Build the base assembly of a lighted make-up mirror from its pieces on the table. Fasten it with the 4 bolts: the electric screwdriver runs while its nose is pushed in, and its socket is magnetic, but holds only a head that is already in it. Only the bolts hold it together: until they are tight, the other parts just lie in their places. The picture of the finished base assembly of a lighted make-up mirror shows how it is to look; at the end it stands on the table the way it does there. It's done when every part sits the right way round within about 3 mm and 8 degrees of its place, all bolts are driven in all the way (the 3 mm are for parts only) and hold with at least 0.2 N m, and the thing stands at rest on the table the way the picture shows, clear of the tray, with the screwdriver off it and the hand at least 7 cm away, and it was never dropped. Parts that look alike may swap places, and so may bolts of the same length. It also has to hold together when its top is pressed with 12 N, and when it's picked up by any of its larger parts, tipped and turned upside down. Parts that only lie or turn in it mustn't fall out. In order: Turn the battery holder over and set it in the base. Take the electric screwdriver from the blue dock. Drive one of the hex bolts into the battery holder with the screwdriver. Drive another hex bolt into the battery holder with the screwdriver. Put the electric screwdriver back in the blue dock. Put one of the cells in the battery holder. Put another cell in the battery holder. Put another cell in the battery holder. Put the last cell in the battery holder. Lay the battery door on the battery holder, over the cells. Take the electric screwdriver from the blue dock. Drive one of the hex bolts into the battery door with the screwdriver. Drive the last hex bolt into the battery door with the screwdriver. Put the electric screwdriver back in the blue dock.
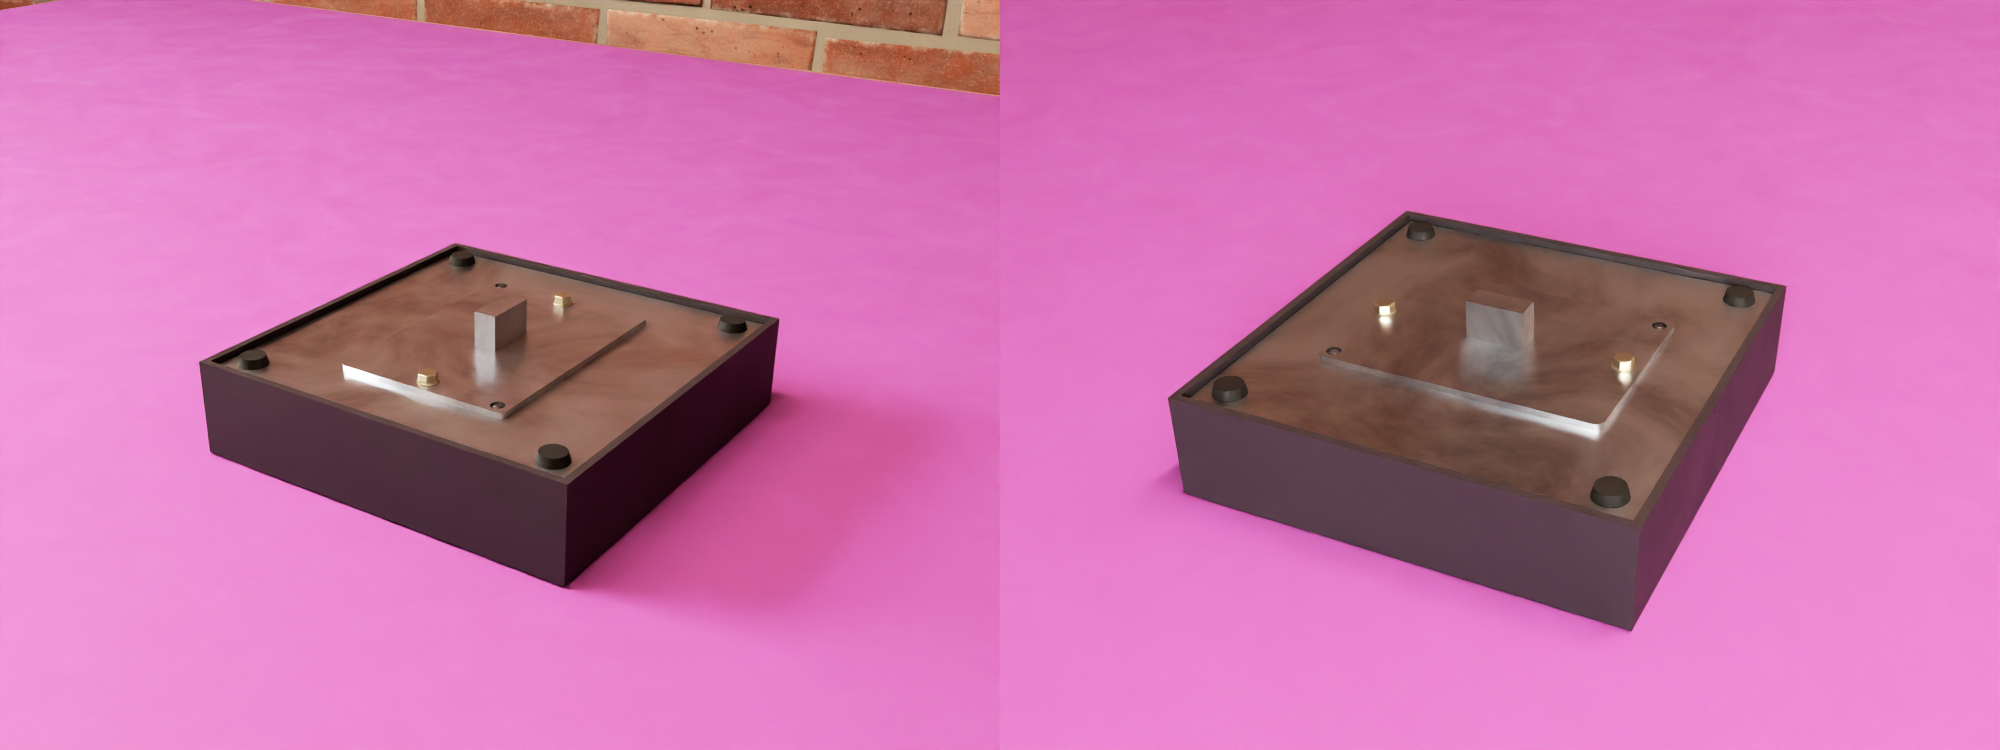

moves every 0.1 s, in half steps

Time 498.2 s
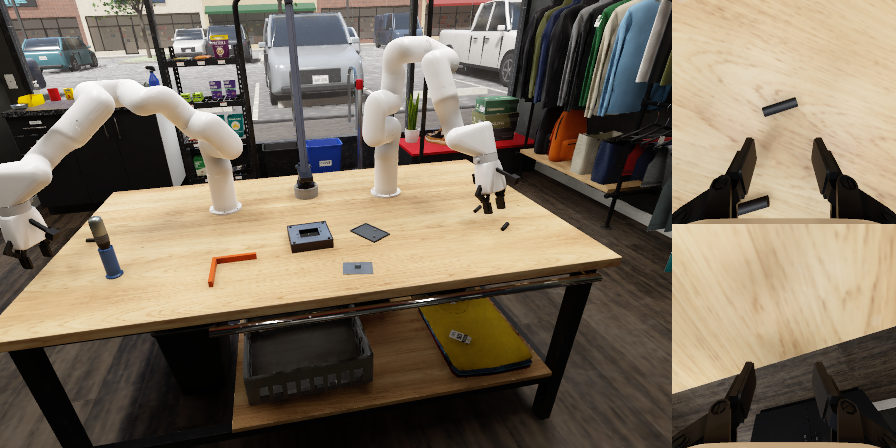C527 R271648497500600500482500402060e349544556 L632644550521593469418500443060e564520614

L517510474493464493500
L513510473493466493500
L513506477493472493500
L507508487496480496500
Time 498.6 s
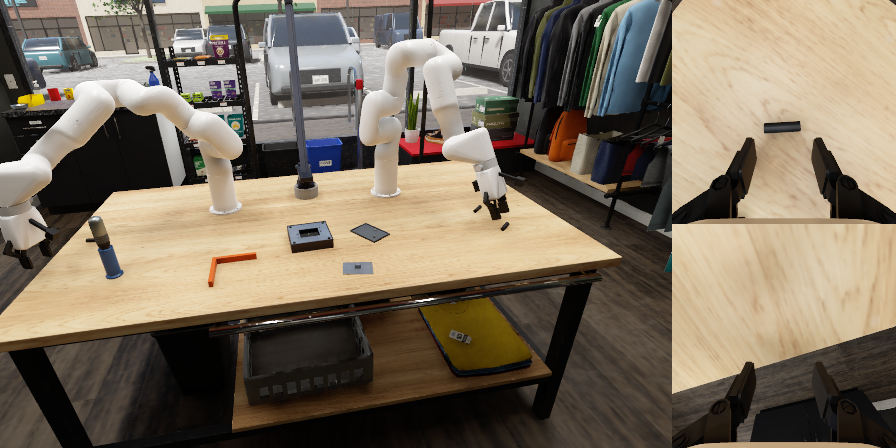C527 R271647496500600500482500402060e349544556 L635646544532590471433499425060e565522606

L507504495498486496500
hold
hold
hold
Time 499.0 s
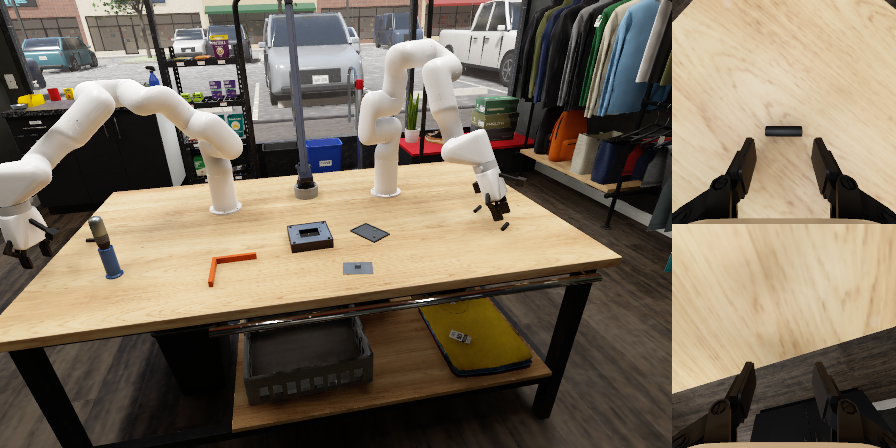C527 R271647496500600500482500402060e349544556 L635646544534590472437500422060e564523603

hold
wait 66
L502500500500500500497
L504508496
L507518493
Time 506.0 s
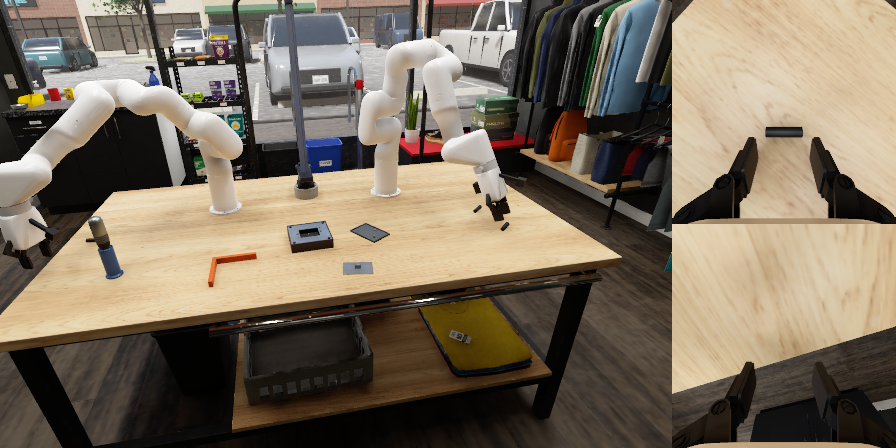C527 R271647496500600500482500402060e349544556 L636647543535590472437500422057e565523603

L505522492
L507518495
L504514496
L504512496
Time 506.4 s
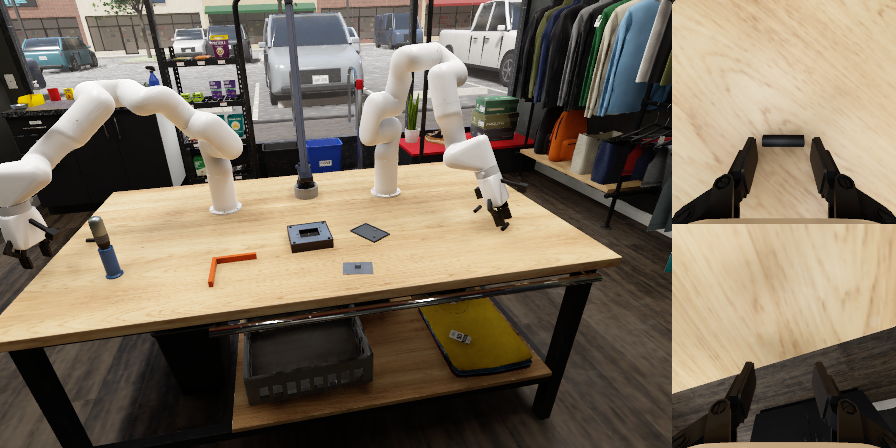C527 R271647496500600500482500402060e349544556 L637651542535590472437500423057e569526600

L504512496
L507508495
L504506496500502500500
hold
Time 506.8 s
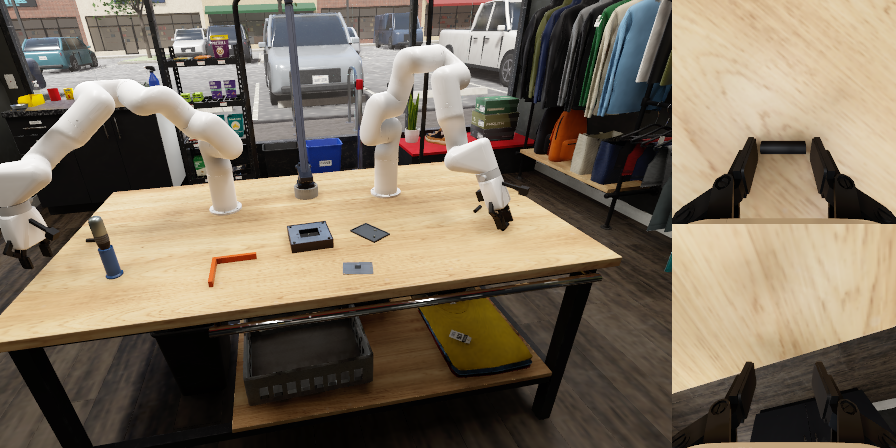C527 R271647496500600500482500402060e349544556 L638653541534590472436500423057e572527599

hold
hold
hold
L500500502500500500488
hold
